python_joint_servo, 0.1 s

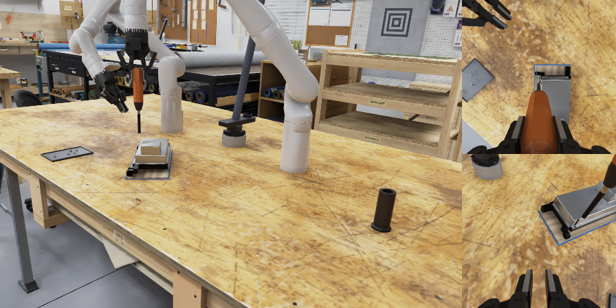R joints -72 53 -69 119 13 56 112, 324 -311 906, -17 63 -76, 92 38 10, 15. L joints 41 39 -33 59 20 87 63, 369 -133 1052, 0 0 -100, -75 66 0, 32. Camera 1137 976 1203, -72 -62 -31, -67 74 5
right.servo_j([-1.259, 0.917, -1.205, 2.081, 0.225, 0.970, 1.948])
right.gripper.move(0.015)
left.servo_j([0.712, 0.684, -0.583, 1.028, 0.352, 1.520, 1.092])
left.gripper.move(0.032)

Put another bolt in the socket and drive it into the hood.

right.servo_j([-1.177, 0.669, -1.219, 2.075, 0.333, 0.950, 1.868])
left.servo_j([0.705, 0.688, -0.581, 1.060, 0.356, 1.484, 1.089])
left.gripper.move(0.000)
